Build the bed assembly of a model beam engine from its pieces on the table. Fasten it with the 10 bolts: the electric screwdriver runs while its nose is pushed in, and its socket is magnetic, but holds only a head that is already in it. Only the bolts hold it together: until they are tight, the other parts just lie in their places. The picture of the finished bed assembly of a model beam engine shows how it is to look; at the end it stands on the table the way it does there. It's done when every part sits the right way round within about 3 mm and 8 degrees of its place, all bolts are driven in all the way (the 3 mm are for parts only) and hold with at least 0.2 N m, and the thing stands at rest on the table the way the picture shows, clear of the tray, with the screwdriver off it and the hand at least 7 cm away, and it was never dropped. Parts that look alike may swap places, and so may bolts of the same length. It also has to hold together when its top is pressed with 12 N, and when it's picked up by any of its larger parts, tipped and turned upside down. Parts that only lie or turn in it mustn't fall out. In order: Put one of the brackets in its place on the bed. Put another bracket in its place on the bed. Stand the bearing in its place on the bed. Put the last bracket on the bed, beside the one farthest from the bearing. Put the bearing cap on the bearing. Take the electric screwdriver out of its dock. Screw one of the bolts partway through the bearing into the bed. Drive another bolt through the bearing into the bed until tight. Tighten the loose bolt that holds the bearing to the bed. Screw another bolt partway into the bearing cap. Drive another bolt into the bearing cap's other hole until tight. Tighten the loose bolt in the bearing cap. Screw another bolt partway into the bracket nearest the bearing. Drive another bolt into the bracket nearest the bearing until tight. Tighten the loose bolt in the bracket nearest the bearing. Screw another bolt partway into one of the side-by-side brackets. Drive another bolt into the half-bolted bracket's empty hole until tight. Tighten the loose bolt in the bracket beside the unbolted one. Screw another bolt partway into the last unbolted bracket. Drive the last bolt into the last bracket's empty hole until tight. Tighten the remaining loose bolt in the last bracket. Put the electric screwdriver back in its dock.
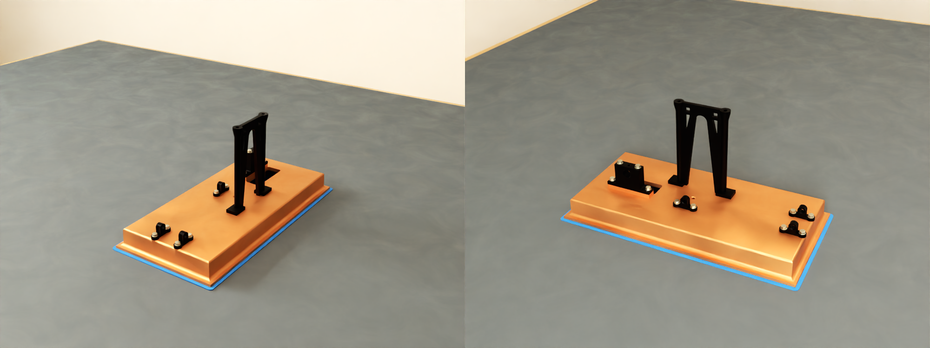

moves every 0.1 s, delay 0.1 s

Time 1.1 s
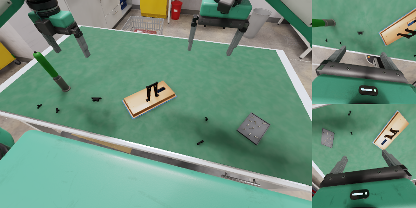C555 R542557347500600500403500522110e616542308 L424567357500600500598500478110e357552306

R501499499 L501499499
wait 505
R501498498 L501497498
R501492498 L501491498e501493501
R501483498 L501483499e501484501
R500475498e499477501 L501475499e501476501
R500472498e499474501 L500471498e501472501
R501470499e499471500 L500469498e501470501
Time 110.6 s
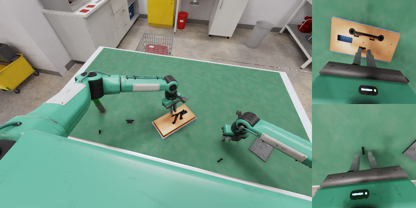C555 R602681320499600500599501485027e650594246 L526668357523594476420504440021e424594341

L492472478483485479500
L492474478484484479500
L492474478484483480500
L493473478484482480500
L492471477484481480503
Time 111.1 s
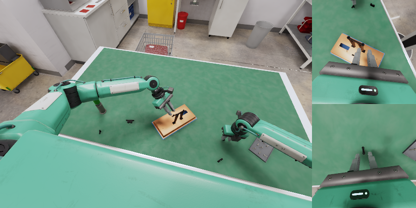C555 R602682320500600500599501485027e650594246 L523653346562570465444509418021e401602329

L489470477485481480500e457512466
L486468477487482482500
L485468477489484485496
L488474480491489489500
L492483485494493493500
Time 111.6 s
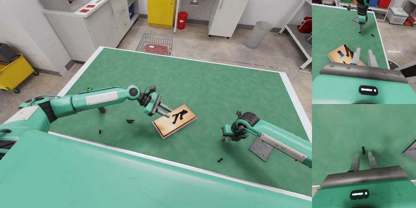C555 R602681320500600500599500485027e650594247 L517638335588541476473502404020e381604313

L497491492
L499496496499499498500
hold
hold
hold
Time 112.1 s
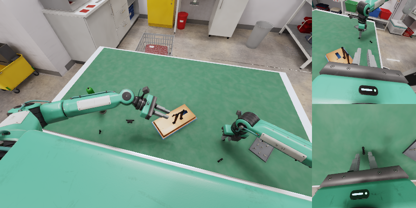C555 R602681320500600500599500485027e650594247 L516634332591536479477500403020e379605311

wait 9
R499499499500500500496
R500502501
R500505503500501499497
R500507504
R499507505500500500500
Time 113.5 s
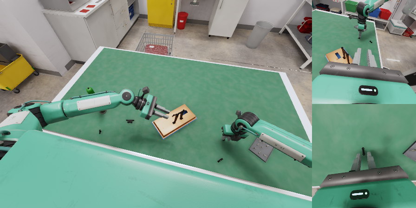C555 R602683321500600500599500485021e649595248 L516634332591536479477500403020e379605311

R500507503
R499505501
R499502499
hold
R500499499500500500480
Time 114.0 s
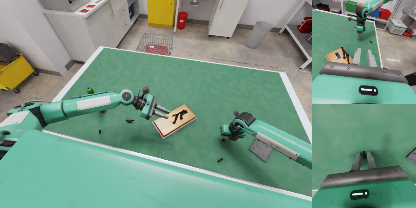C555 R602686322500600500599500485021e648597249 L516634332591536479477500403020e379605311

hold
hold
hold
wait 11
R499493499
R499482499
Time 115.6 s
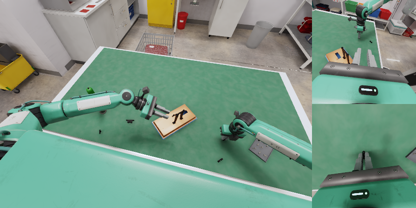C555 R602685322500600500599500485008e649596249 L516634332591536479477500403020e379605311

R492471500500504503500
R480464501500511510500
R468465502499517516500
R463472503498520519500
R462478503496522520500
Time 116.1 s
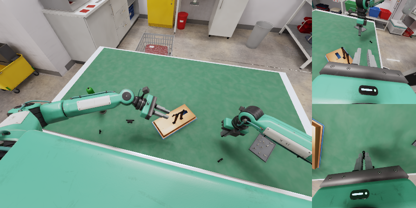C555 R591669323481598501592518464008e651594247 L516634332591536479477500403020e379605311

R464481502495522521500
R466482501494523521500 L501500499
R468483501493522520500 L504501498
R468483502492522520500 L507502498
R469484503491521520500 L510502498
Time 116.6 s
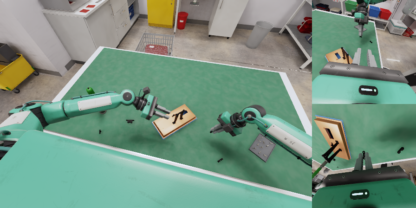C555 R574660325448586504559539429008e650597244 L517635332591536479477500403020e380605311

R469484503489521521500 L511503497
R469483503488520521500 L511504497
R469483503487519520500 L511504497
R469482503487518520500 L511503496
R469481503486518520500e494511498 L511504495501499500500e509502506
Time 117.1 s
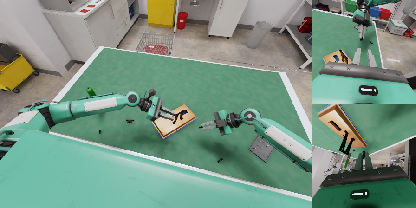C555 R559653326426566510520535409008e647602242 L523637331591536479477500403020e384608313

R467480503485517521500 L511504495
R467480503484516520500 L511503496
R467481502485513518500 L509502498
R470483502488510514500 L508501498
R476487502492507510500 L505501499
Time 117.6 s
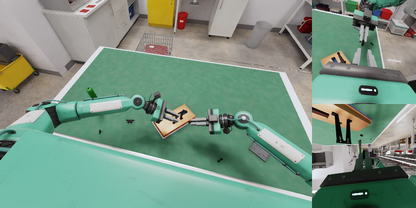C555 R542643328410540518483507402008e643609241 L529639330591536479478500402020e389610316

R485491501495504506500 L502501499
R494495499 L500500499
hold
R500499499
hold
hold
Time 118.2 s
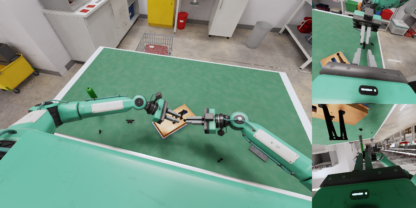C555 R538640328409536520479502402008e641610242 L529639330591536480478500402020e390610316

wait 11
L501499499
L505500498500500501500
L509501498500500503503
L511501497500500504500
L511501496500499504496
L510503496
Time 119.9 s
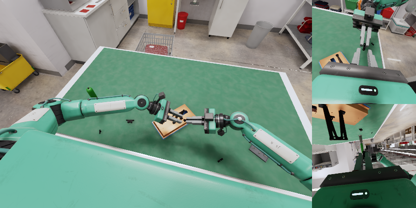C555 R538640328409536520479502402008e641610242 L533640329590539480478499402023e394609320

R499499499 L508502497
L506502498
L504501499
hold
hold
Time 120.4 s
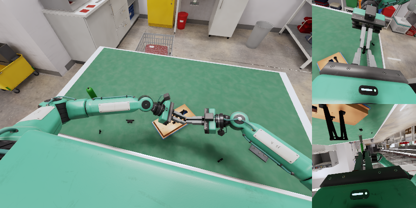C555 R538640329409537520479502402008e642610242 L537641329589540480479499402019e397610321

L500500499500500500481
hold
L500499499
hold
hold
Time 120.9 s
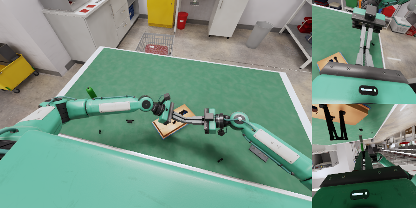C555 R538640328409536520479502402008e642610242 L537641329589540480479499402006e397610321

hold
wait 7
R499500499500500500515
R499500499500500500513
hold
R499499500
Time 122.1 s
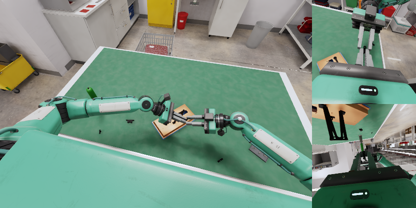C555 R538640328409536520479502402021e641610242 L537641329589541480479499402006e397610321

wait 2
R505497498 L495497500e497496501
R514493495 L485493502
R518487497505497498500 L475497506497501506500
R513481505514492494500 L468509507492502516500
R505480513521487490504 L468519508489501525500
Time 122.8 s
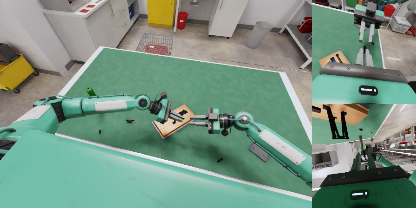C555 R543637328409537519482507402021e644607241 L530641331587545478478495403006e391604322

R496484516524484489500 L472523508489498528500
R491487516525483488500 L476524508491495530500e511474523
R490490514525483488500 L479523507494493530500
R490490513525483487500 L481521507497490530500
R489491513524484487500 L483520506498488529500
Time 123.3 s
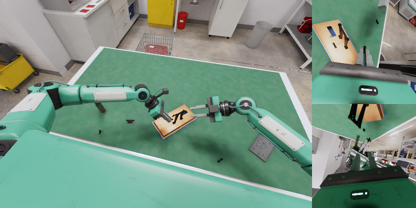C555 R541630336413548512515549414025e641606254 L517653334558577474495471404006e396593331

R488491515524484487503 L484520507501486528500
R488491516523483487500 L484520507503484527500
R488490516522484487496 L483521508506482526500
R489489517521485487500 L483523508508481525500
R490490515517487489500 L485525507508483521500
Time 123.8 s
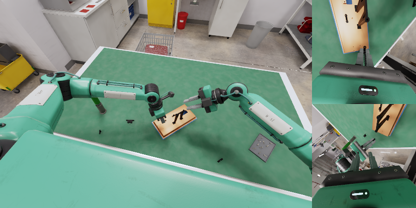C555 R535626344423563511550570449024e636603268 L508664338520597488535481408006e408590338

R492491512512491492500 L488527505508485516500
R494493507507495495500 L491527502506490511500e517509502
R497496503 L496522500
L500514499501499501500
L500506499
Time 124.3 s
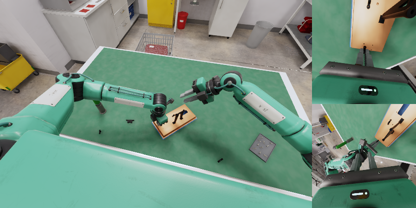C555 R532622349428569512562571467024e633601275 L504677341500600499553499415006e415594339

hold
hold
hold
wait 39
L500500499
L499502499
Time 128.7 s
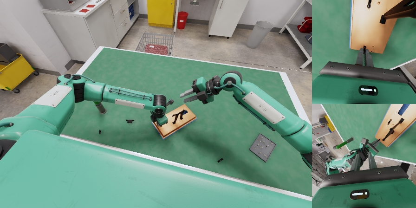C555 R532622349428569512562571467024e633601275 L504678341501600499554499416006e415594339

L497504500
L497505500
L497505500
L498504499
hold
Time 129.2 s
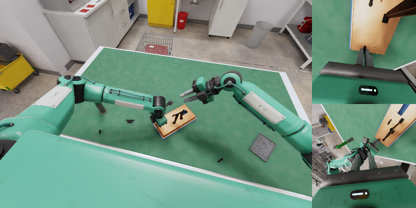C555 R532622349428569512562571467024e633601275 L503680341501600499554499416006e414595338

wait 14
L500500499
hold
L500501499
hold
hold
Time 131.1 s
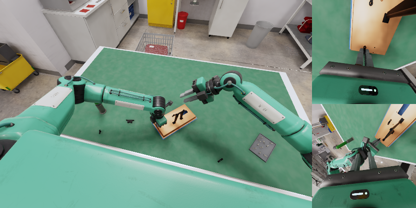C555 R532622349428569512562571467024e633601275 L503681341501600499554499416006e414596338

L500499499
hold
hold
hold
hold
hold
hold
hold
hold
hold
hold
hold
hold
hold
hold
L500500500
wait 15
L500500498
hold
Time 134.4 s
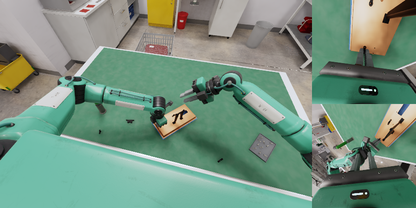C555 R532622349428569512562571467024e633601275 L503681341501600499554499416006e415596338

L499500498
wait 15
L500500500
hold
hold
L500500500
hold
hold
hold
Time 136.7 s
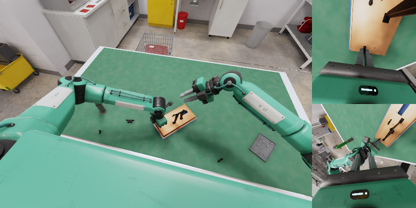C555 R532622349428569512562571467024e633601275 L503681341501600499554499416006e415596338

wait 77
L500499499501500500515
L500499499501500500508
hold
hold
hold
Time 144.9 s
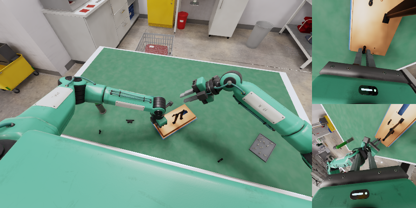C555 R532622349428569512562571467024e633601275 L503681341501600500553500416014e415596338

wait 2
L499491499
L498481499500500500505
L489474502499495500500
L476475505499488500511e475485498
L465484509499481500500
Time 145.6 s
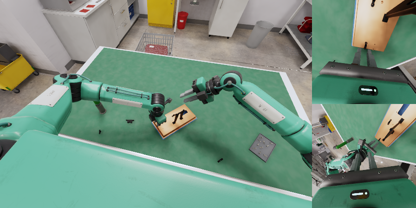C555 R532623349428569512562571467024e633601275 L499673342501600500560499420030e409592338

L458494511499476500511
L456502510499473500500
L458504510500472500510
L459505511500471500500e469495484
L459505512500471501512
